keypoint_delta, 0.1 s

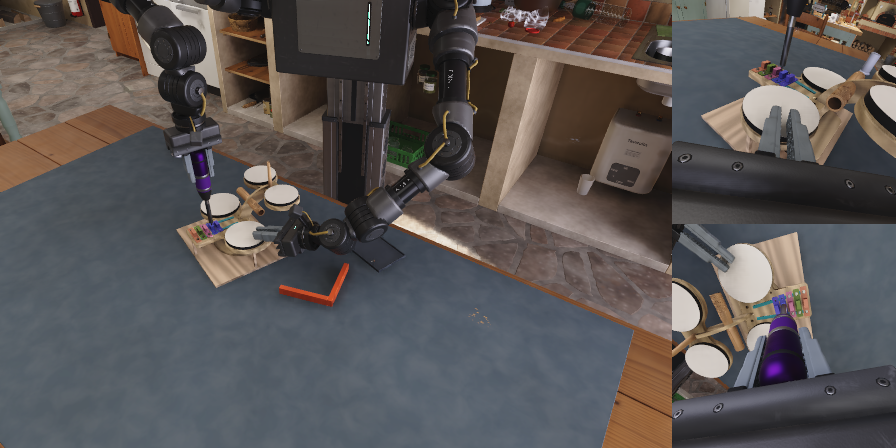R -311 584 924, 0 100 0, -82 0 -58, 35. L -184 733 889, -92 22 33, 34 0 94, 8. Camera 823, 0 62 78, 100 0 0

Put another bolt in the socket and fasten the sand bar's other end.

R504504496492500494508500505 L501501500501502504498502496
